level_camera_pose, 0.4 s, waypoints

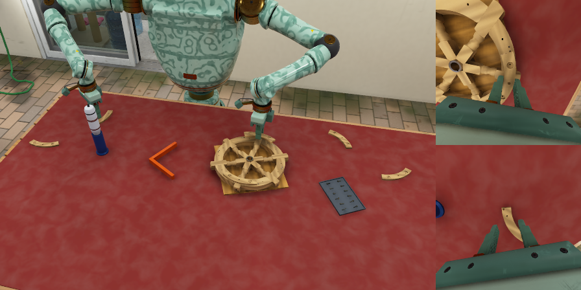R -518 931 1208, 0 100 0, -64 0 77, 42. L 152 918 1055, 1 100 0, 37 0 93, 22. Base. Camera 985, -1 68 73, 100 1 0
R370733552500600500436500577042 L538729514501600500537500593022 B500500500

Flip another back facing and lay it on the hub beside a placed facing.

R370735551 L538731513500600501538499593000
